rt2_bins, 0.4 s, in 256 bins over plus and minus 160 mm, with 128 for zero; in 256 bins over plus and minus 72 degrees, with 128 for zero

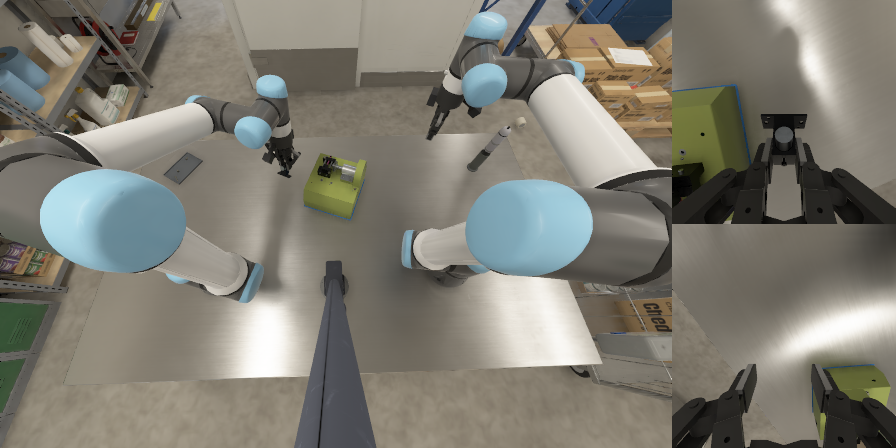R 471 -345 274, 0 2 -100, -90 44 0, 56. L 434 169 160, -8 8 -99, 45 89 3, 21. Camera -102 -2 840, 39 -1 -92, -3 -100 0

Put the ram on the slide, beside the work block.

0 137 56 139 128 128 126 88 108 78 144 115 104 134 255
